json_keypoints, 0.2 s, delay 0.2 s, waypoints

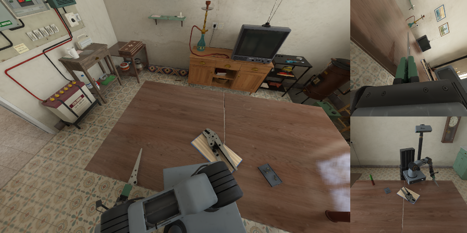R 140 399 40, 94 -34 0, -12 -32 94, 4. Base. Camera 15 157 779, 61 -8 -78, -13 -99 0
{"arm": {"points": [27.5, 440.6, 39.6, 141.5, 403.1, 28.1, 138.7, 395.4, 50.9]}, "base": [0.0, 0.0, 0.000]}

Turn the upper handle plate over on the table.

{"arm": {"points": [27.8, 441.8, 52.0, 142.6, 405.9, 45.1, 137.5, 392.8, 59.9]}, "base": [0.1, 0.0, -0.001]}
